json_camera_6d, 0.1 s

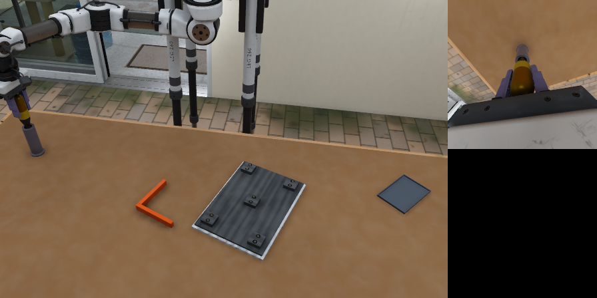R -646 -125 1279, -1 77 64, -35 60 -72, 35. Base. Camera 1671, 1 -77 -64
{"arm": {"position": [-0.646, -0.125, 1.279], "rotation": [0.938, 0.230, -0.259, -0.347, 0.600, -0.721], "gripper": 0.035}, "base": [0.000, 0.000, 0.000]}

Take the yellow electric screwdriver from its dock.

{"arm": {"position": [-0.645, -0.161, 1.248], "rotation": [0.938, 0.230, -0.259, -0.346, 0.599, -0.722], "gripper": 0.001}, "base": [0.000, 0.000, 0.000]}
